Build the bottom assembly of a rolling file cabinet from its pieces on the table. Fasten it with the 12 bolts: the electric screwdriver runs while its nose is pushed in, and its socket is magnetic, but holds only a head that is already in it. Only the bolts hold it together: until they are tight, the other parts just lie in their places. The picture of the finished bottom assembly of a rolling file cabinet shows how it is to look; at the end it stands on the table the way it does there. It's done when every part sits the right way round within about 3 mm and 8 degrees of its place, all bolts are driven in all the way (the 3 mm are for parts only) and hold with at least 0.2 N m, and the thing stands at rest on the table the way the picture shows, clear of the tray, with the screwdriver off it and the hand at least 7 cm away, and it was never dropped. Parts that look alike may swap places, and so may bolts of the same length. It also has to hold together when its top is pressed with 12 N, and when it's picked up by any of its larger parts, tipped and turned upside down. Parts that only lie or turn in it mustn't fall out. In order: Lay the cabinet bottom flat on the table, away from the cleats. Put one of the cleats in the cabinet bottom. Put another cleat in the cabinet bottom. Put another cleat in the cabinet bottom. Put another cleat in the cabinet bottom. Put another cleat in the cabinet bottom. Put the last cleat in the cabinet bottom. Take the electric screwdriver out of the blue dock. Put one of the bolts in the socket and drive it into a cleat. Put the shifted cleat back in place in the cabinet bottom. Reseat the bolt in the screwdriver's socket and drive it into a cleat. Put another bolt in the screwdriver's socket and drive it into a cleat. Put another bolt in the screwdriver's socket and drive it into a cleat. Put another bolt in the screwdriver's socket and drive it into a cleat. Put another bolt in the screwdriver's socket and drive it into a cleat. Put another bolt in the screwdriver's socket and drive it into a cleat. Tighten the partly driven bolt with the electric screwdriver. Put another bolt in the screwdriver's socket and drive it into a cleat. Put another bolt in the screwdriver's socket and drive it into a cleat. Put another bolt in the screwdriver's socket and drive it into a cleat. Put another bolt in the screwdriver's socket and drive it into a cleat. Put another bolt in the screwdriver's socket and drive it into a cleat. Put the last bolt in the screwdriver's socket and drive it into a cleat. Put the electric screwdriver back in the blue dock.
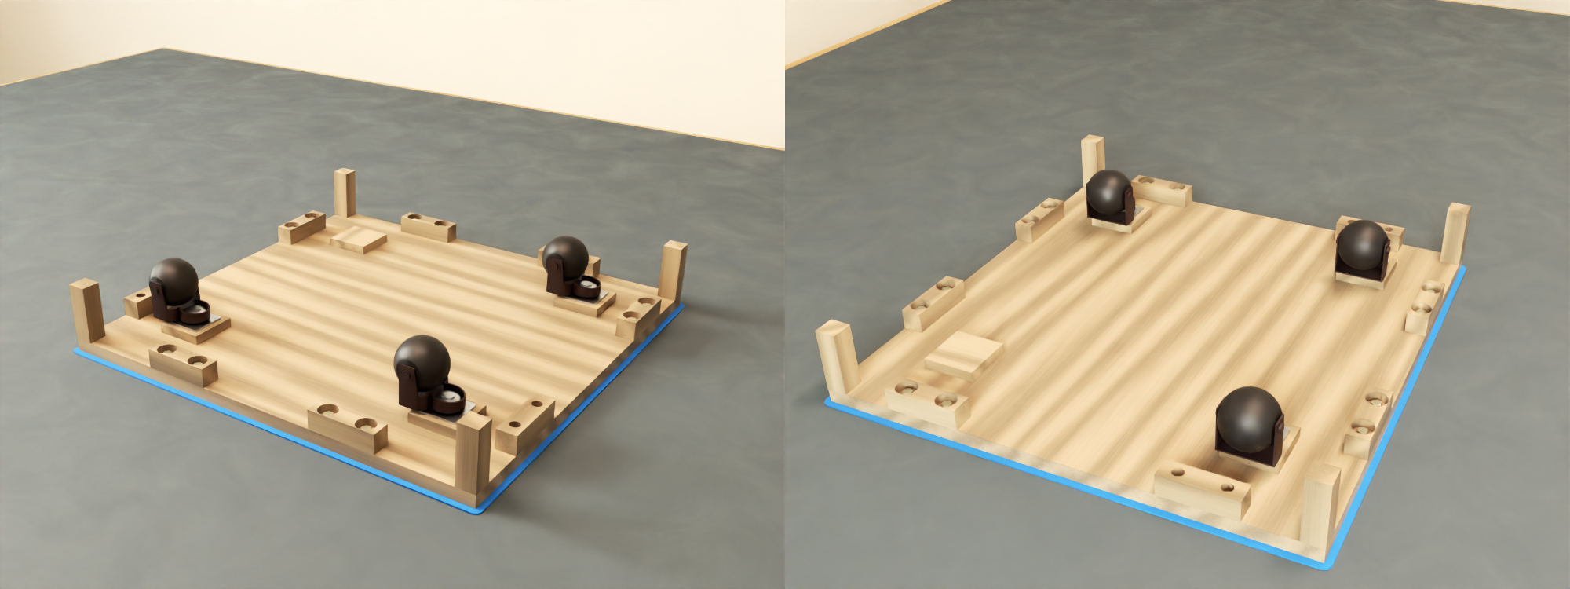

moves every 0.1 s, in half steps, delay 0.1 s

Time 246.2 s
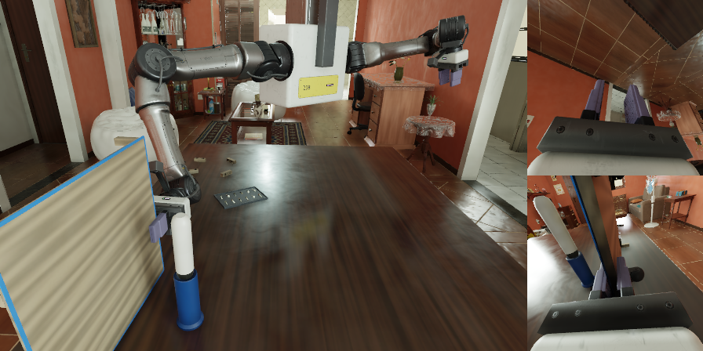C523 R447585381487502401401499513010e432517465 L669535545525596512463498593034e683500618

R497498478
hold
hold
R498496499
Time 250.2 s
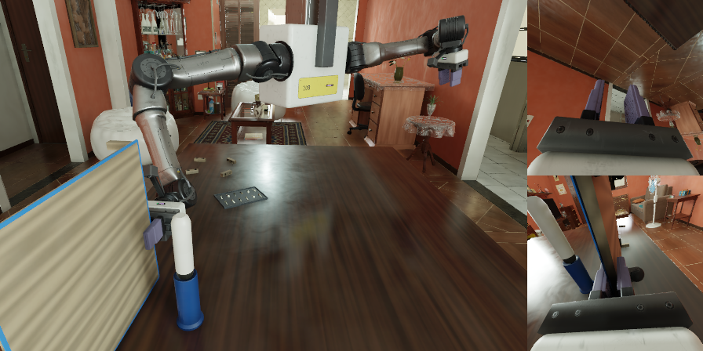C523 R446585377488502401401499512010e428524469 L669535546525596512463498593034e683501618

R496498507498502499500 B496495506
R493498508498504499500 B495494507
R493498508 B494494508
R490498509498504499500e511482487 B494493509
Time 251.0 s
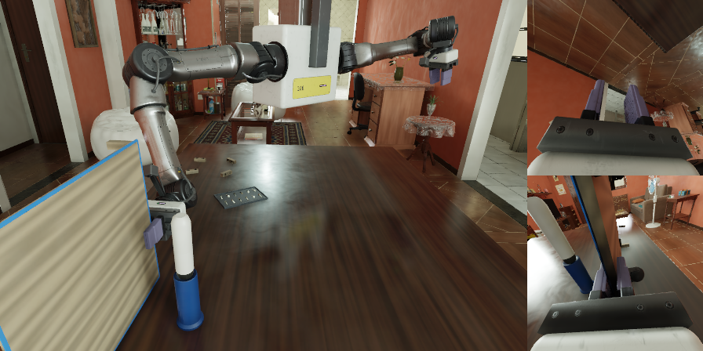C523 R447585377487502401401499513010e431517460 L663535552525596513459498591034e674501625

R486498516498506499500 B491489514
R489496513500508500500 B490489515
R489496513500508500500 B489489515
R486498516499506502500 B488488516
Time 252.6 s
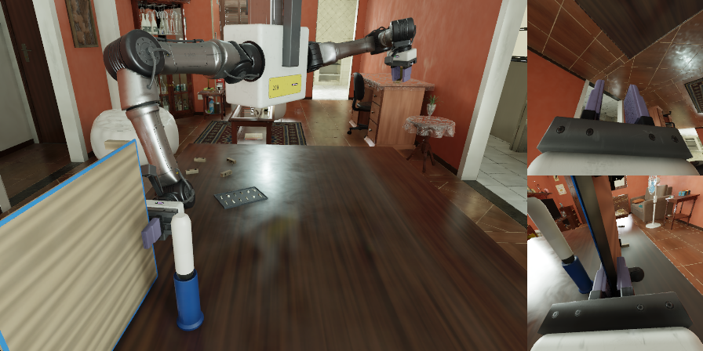C523 R446585377488502401401499512010e431509441 L638535578522596517442498582034e635500651

R487498508500506500500 B487491515
R487498508500506500500 B488492514
R489498509500508500500 B489492514
R489498507498508499500 B490492512
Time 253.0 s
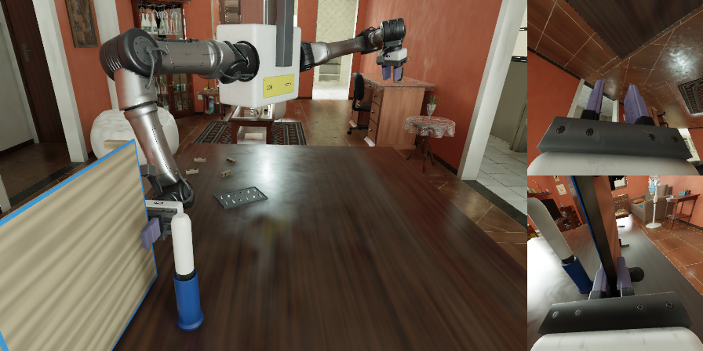C523 R445585377488502401401500512010e430509438 L631535583521596518439498579034e625500657

R490498505500506500500 B490493512
R490498505500506500500 B491494510
R492498504 B492495510
R492498504500504500500 B493496508
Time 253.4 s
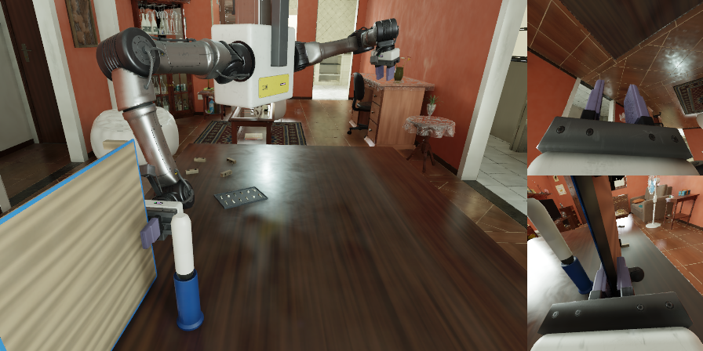C523 R445585377488502401401500512010e430508436 L626535588520596519436498577034e617500661

R492498504500504500500 B494496507
R494500504498504499500 B495496506
R496498501 B495498505
R496498499 B496499504
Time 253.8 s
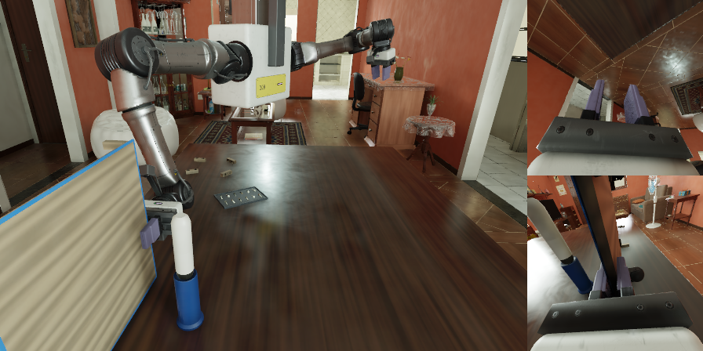C523 R445585377488502401401500512010e430508435 L623535590520596519435498576034e612500663

hold
R500498500500502500500
R501496498
hold
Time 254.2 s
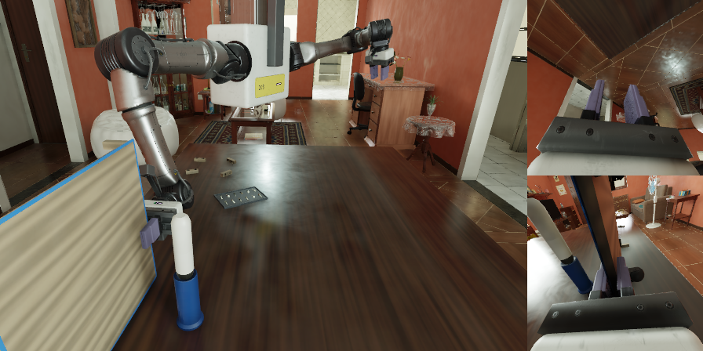C523 R445585377488502401401499512010e430508435 L622535591520596519435498576034e611500665

hold
hold
hold
hold
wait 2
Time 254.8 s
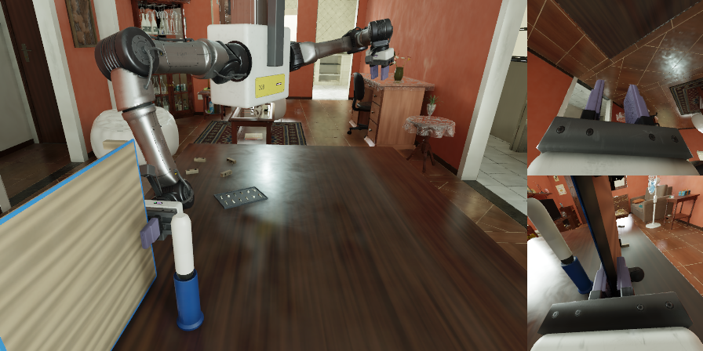C523 R445585377488502401401499512010e430508435 L622535591520596519435498576034e611500665

hold
hold
R500498500500500500500
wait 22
R498498495
R488498479500494500500
R478498461500488500500
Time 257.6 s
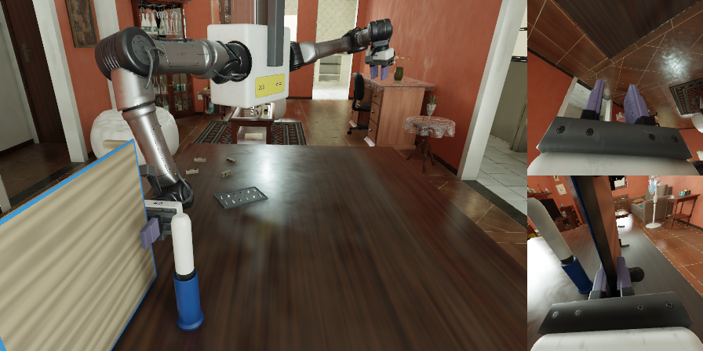C523 R445585377488502401401499512010e430508435 L622535591520596519435498576034e611500665

R468496447500484500500
R467494442500486500500
R477498439500490500500
R488500437498496499500
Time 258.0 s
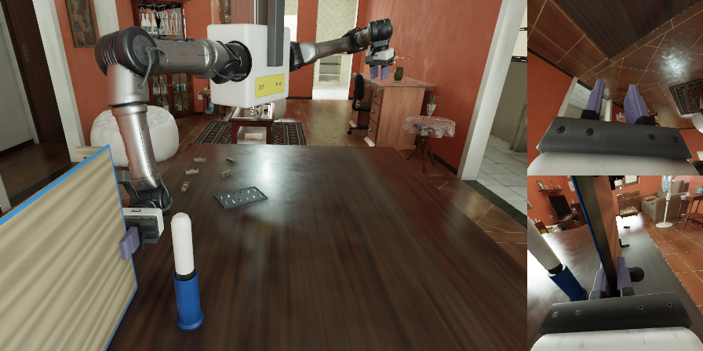C523 R438585366499503400400499501010e430507435 L622535591520596519435498576034e611500665

R496500433
R498496432
R500494432498500499500
R500494432
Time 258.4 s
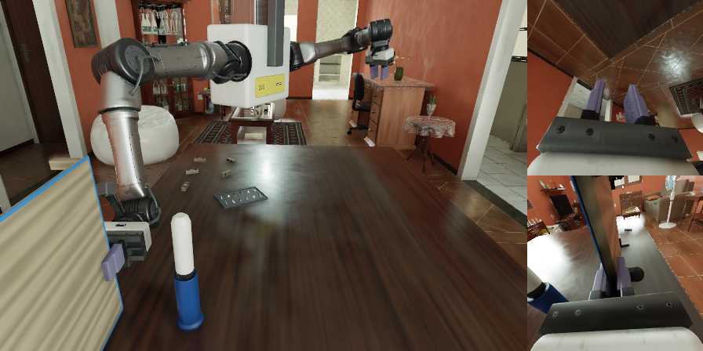C523 R438585352501503400400499499010e426513436 L622535591520596519435498576034e611500665

R499496434
R497496435496500499500
R497496442
R498496451
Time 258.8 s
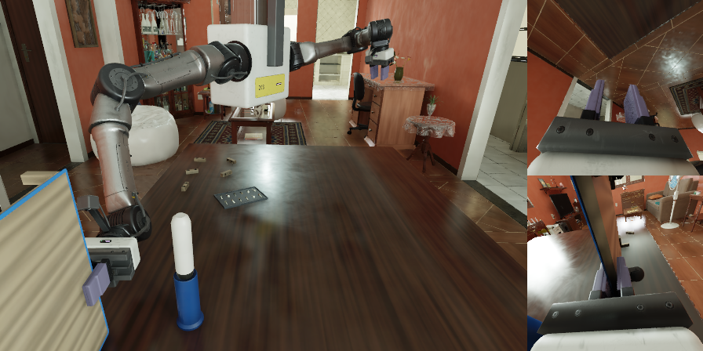C523 R437585339502503400400499498010e418528441 L622535591520596519435498576034e611500665

R502498471
R501496490498502499500
R503496499
hold
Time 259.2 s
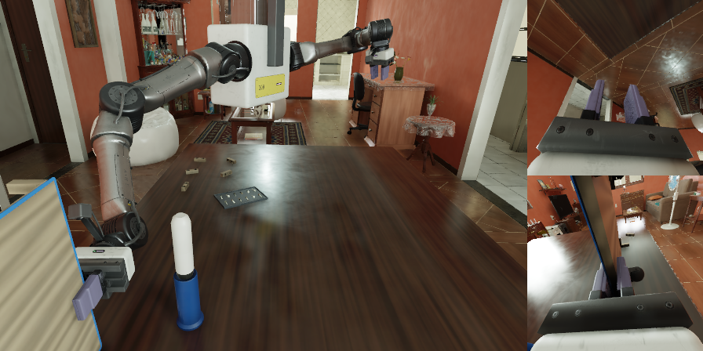C523 R437585334501503400400499498010e417538444 L622535591520596519435498576034e611500665

hold
hold
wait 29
R498496499
R496496501 B499499502
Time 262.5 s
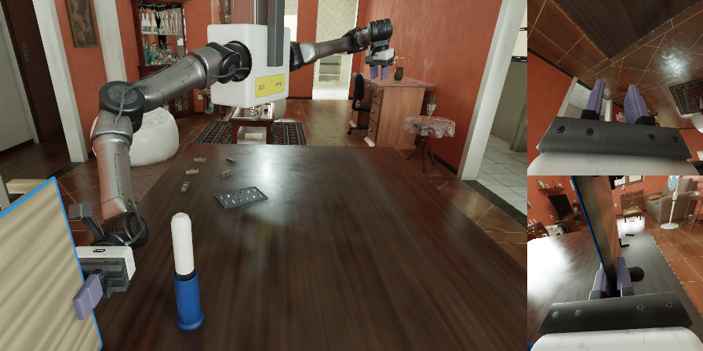C523 R437585334501503400400499499010e418538444 L622535591520596519435498576034e611500665

R493496502498502499500 B497498504
R490498503 B496497505
R486498504498502499500 B495497506
R484498503498504499500 B494497508
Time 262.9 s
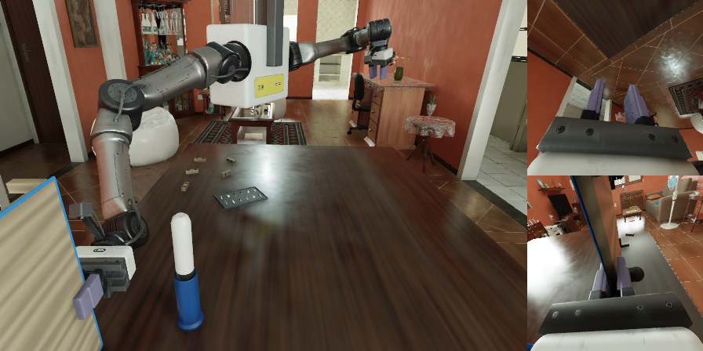C523 R437585334501503400400499499010e417537443 L621535592520596519434498575034e609500665

R484496505 B493496510
R481498506497504501500 B491495511
R479496505498506499500 B490494511
R477496507498506499500 B489494513
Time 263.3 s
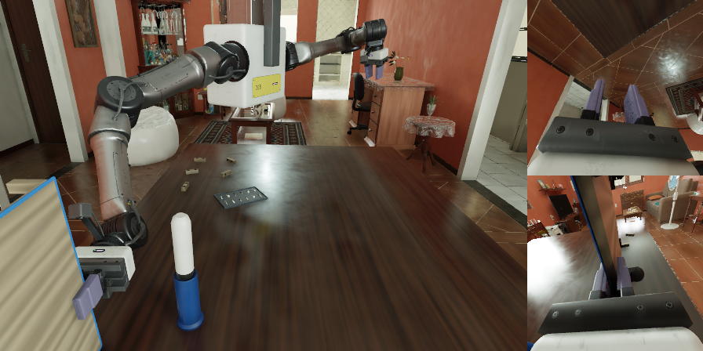C523 R437585334501503400400499499010e417535441 L617535596519596520432498573034e603500669

R475496506498506499500 B489494514
R474496508497508501500 B488493515
R471498509497508501500 B487493516
R468496506497508501500 B486493517
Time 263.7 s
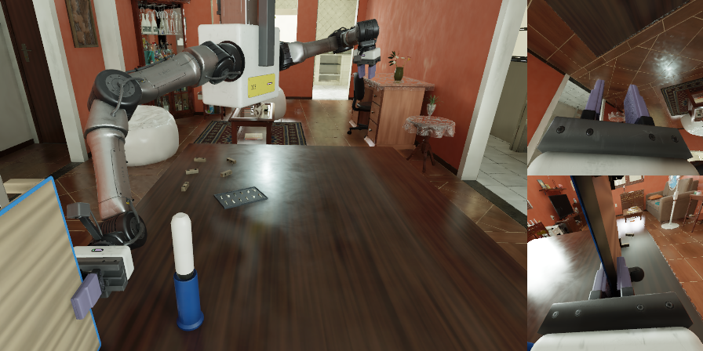C523 R437585334502503400400500498010e417531438 L611535601518596521429498571034e594500673

R468496508497508501500 B485493518
R468496506498510499500 B485493518
R468496506498510499500 B484493518
R468498508497508501500 B484493519
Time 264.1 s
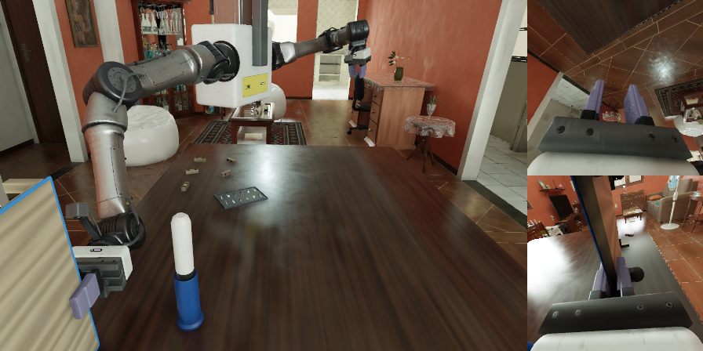C523 R436585334501503400400500499010e419526433 L602535608517596522426498567034e582500679

R466498507499508502500 B484493519
R466496505500510500500 B484493520
R466496505500510500500 B483493519
R466498505500510500500 B483494519
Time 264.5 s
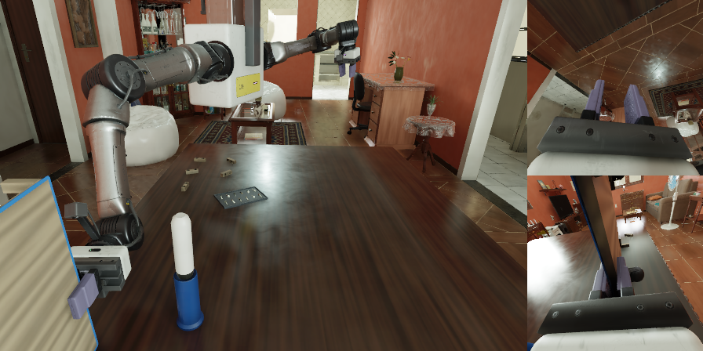C523 R436585334501503400400500499010e423522429 L593535615516596522422498563034e569500685

R465498505497508501500e512492496 B483494519
R466500505497510501500 B484494519
R470496502499510502500 B484495518
R470494500500510500500 B485496517
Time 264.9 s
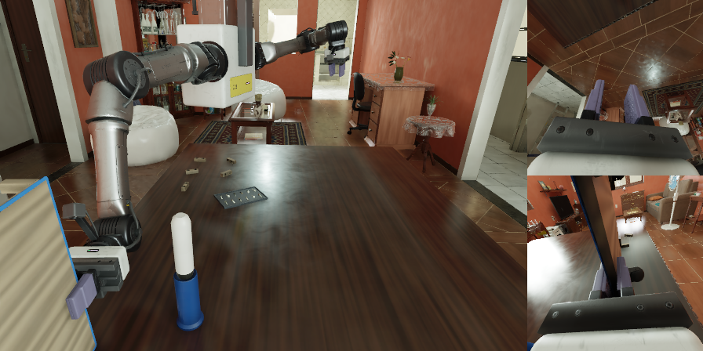C523 R435585335502502400400500498010e426519426 L584535622515596523419498558034e556501691

R494500504500498500500 L489504507499500502500 B503501498
R496508511497494501500 B505501495
L486506510
hold
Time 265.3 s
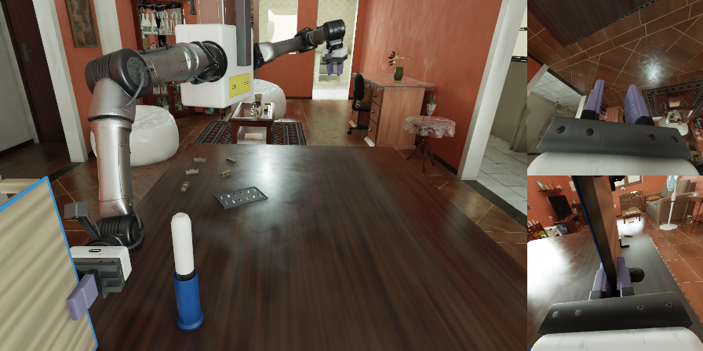C523 R436584334501502400400499499009e426518426 L583534622516596523419499558034e554500691

hold
hold
hold
hold
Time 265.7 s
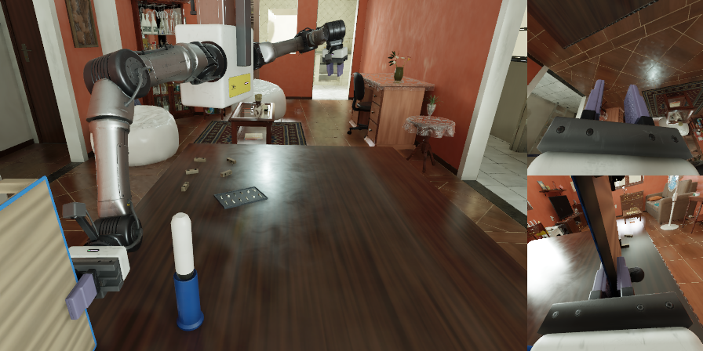C523 R435585334501502400400499499010e426519426 L583535622515596523419499559034e555500691

R497500503
hold
R499500504500500500500
hold
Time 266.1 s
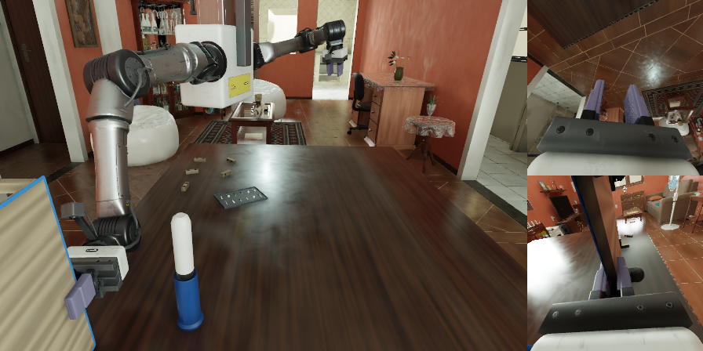C523 R435585334502502400400499498010e426519426 L583535622515596523419499559034e555500691

hold
L499500502
hold
hold
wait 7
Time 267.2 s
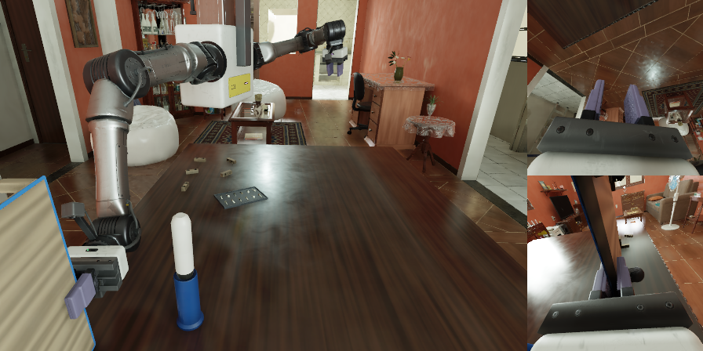C523 R435585334502502400400499498010e426519426 L583535622515596523419499559034e555500691

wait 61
L499500497
L501500479
L507500456
L512500428
L516500410e550474422
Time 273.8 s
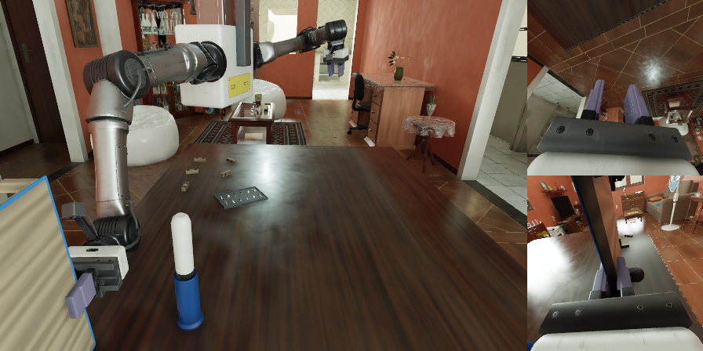C523 R434585335502502400400499498010e426519426 L583535616515596523419498559034e558499687

L517502402e547458413
L517504402
L515502401
L516500398e535482404
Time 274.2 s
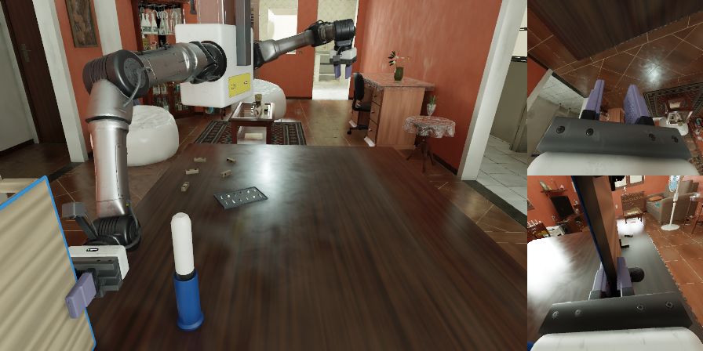C523 R434585335502502400400499498010e426519426 L587535596515596523419498559034e568493670

L520496399
L522496400
L520500399
L516504398
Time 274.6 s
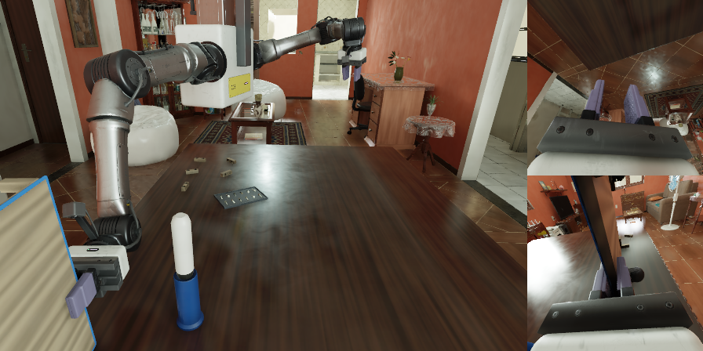C523 R435585335502502400400499498010e426519426 L591535576514596523419498559034e574490649

L516504398
L516500398e505496400
L517498402
L514500410
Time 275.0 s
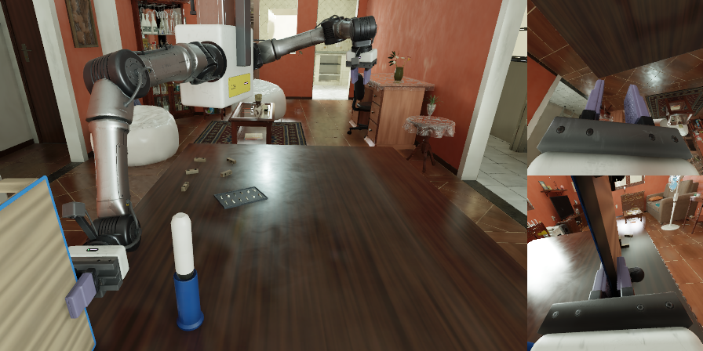C523 R435585335502502400400499498010e426519426 L594535555514596523419498559034e577490628

L512502428
L509502450
L506500477
hold
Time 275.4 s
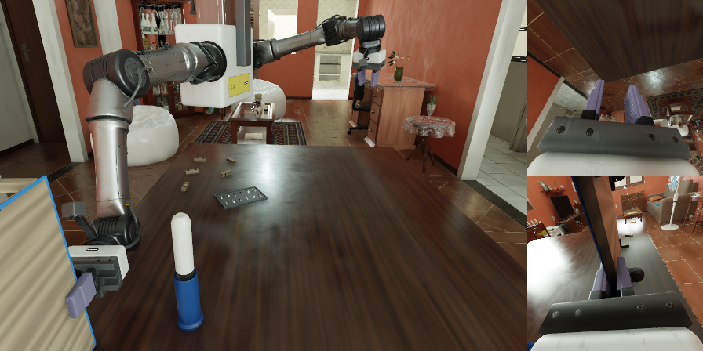C523 R435585335502502400400499498010e426519426 L596535541514596523419498559034e576490613

hold
hold
R499498497
hold
R494498498 B498500502
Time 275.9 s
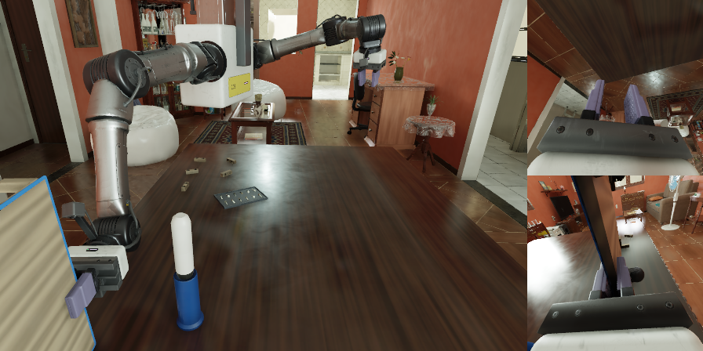C523 R434585335502502400400499498010e426519426 L596535541515596523419498559034e576491612

R490498499500504500500 B496499505
R485500501 B493498508
R478500501500506500500 B491497511
R474498502500506500500 B488496513
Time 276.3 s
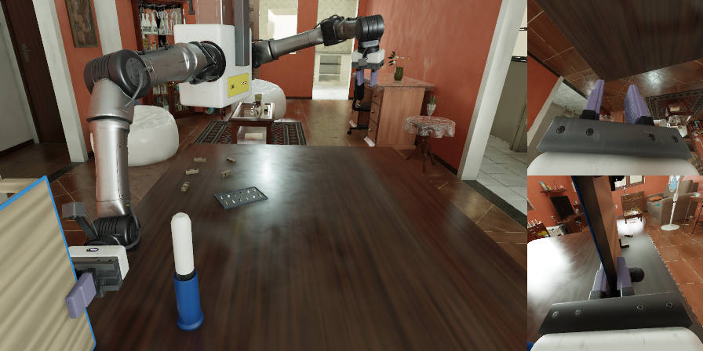C523 R434585335502502400400499498010e426518426 L595535543514596523418498557034e574491614

R472498501500508500500 B487496515
R468498500500510500500 B485496517
R468498502500510500500 B485496518
R468498502500510500500 B485496518
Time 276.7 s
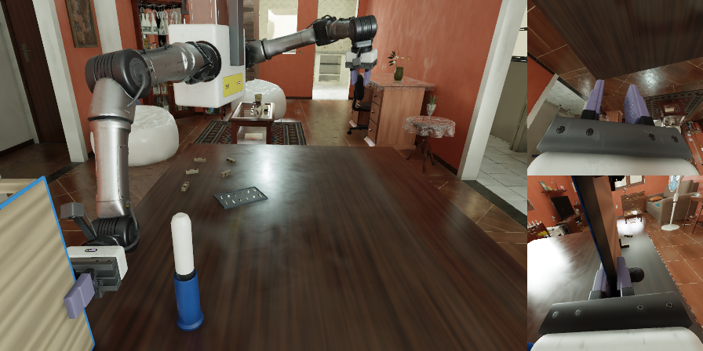C523 R434585335502502400400500498010e428518425 L590535550513596524416498554034e567491619

R468498502502508501500 B486497517
R470498500502508501500 B486497516
R475500500500508500500 B488497514
R478500501500508500500 B490498512
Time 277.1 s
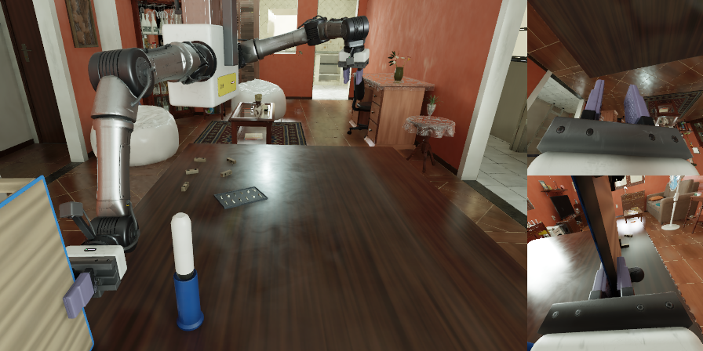C523 R434585335503502400400499497010e430517424 L585535557512596524413498550034e558491625

R484498499 B492499509
R492498499502506501500 B494499506
hold
hold
